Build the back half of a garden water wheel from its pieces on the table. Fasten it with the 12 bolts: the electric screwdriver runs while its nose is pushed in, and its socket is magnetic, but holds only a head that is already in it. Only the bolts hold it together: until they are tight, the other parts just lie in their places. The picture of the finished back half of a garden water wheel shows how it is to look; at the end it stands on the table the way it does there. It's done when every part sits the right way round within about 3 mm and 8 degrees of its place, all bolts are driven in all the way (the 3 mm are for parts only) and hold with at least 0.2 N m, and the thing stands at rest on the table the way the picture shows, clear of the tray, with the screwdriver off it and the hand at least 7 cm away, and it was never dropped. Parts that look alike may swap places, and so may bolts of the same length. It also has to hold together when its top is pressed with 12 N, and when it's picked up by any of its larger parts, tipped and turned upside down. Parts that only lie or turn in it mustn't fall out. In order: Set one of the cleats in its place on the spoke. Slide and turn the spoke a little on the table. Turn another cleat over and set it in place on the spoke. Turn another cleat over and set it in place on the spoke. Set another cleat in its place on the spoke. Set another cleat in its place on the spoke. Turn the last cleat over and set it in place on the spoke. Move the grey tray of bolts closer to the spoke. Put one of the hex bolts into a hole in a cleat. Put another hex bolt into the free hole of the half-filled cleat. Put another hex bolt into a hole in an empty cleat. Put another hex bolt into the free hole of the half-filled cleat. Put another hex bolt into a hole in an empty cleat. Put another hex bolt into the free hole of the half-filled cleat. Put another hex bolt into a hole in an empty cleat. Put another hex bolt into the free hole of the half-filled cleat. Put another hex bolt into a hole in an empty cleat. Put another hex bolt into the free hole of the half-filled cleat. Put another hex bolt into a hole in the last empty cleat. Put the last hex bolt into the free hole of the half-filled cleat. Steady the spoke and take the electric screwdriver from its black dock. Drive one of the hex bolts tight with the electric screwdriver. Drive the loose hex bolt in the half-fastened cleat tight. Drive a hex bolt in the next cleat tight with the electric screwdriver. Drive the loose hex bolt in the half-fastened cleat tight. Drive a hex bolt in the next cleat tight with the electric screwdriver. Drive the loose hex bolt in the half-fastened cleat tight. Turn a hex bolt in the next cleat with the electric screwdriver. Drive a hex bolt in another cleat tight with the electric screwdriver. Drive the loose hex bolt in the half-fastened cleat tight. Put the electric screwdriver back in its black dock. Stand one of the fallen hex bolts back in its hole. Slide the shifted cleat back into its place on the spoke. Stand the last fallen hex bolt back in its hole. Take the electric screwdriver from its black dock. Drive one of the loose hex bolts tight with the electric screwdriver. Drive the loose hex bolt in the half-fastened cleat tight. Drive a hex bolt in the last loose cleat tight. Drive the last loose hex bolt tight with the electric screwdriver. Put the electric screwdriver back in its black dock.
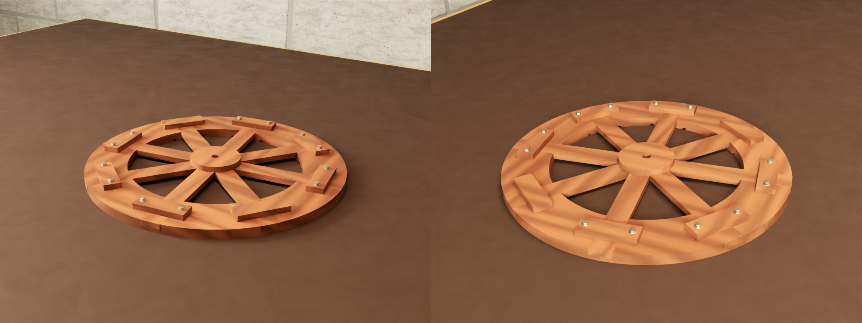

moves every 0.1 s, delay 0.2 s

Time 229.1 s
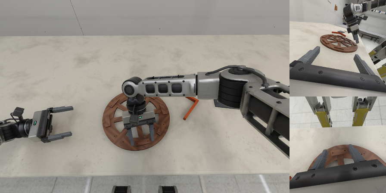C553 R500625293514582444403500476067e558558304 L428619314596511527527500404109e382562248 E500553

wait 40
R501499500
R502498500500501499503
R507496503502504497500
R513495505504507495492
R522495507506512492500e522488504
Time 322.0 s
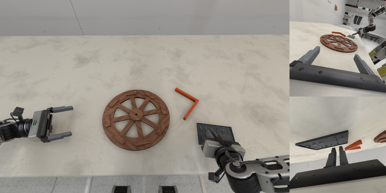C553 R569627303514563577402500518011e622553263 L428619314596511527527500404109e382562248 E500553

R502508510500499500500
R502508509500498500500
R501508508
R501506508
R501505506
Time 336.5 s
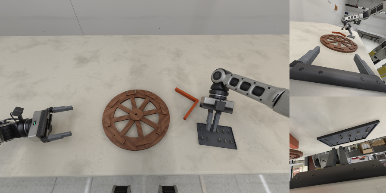C553 R569626305482563424597500477011e602562284 L428619314596511527527500404109e382562248 E500553

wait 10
R500501499
R499503497
R499506494500501500500
R499508491500502500500
R498508490
R498508490
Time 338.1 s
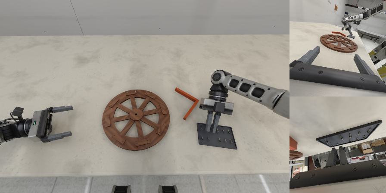C553 R568628302481563425597500475011e603563283 L428619314596511527527500404109e382562248 E500553

R498507492
R499506494
R500505496
R500503497
hold
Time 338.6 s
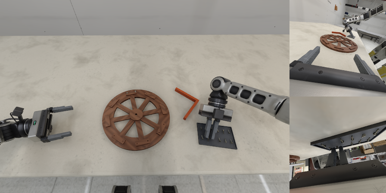C553 R568632298480563425597500475011e604565280 L428619314596511527527500404109e382562248 E500553

R500501499500501500500
R500501500500501500489
hold
hold
hold
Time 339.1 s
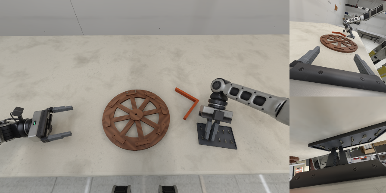C553 R568632298480563425597500474006e604565280 L428619314596511527527500404109e382562248 E500553

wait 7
R499500500
R499498500
R498495501501499501500
R494491503504498503500
R488488506507497506500
R480486510509495508500e503492502
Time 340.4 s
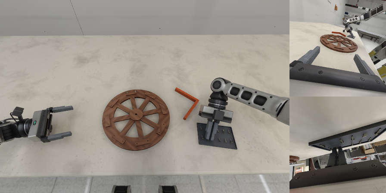C553 R563632293479564426597502475006e601565274 L424620309596511526526500404109e378564244 E500553

R471486515512494510500
R463488519515492512500
R459490521517491513500
R457492522517490512500
R456493523517490512500
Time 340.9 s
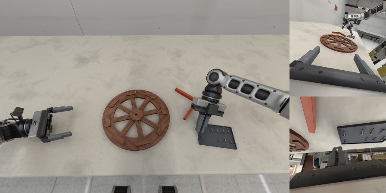C553 R550623307475577441596526492006e604562282 L428619314596511527527500404109e382562248 E500553

R454492525518489511500
R453491525519489510500
R454493523519489510500e480499515
R455497523519489509500
R455500523519488508500
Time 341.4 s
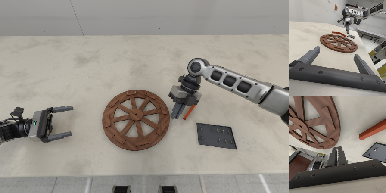C553 R527620319469587461589541521006e593563290 L428619314596511527527500404109e382562248 E500553

R456502522519488507500
R457502521520488506500
R457503521520488506500
R456504522520488505500
R455504523520488504500
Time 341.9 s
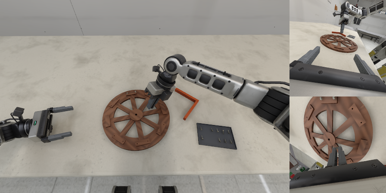C553 R500620332462592488572537559006e579566296 L428619314596511527527500404109e382562248 E500553

R455505523520488503500
R458508522520489502500
R463510519519490502500e472500504
R469511514516491501500
R477510510513493500500
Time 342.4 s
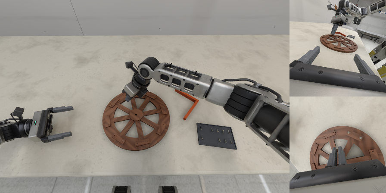C553 R476624344457589513554514583006e561566299 L428619314596511527527500404109e382562248 E500553

R485509506509495500500
R493507504505498500500
R498505502502499500500
hold
hold
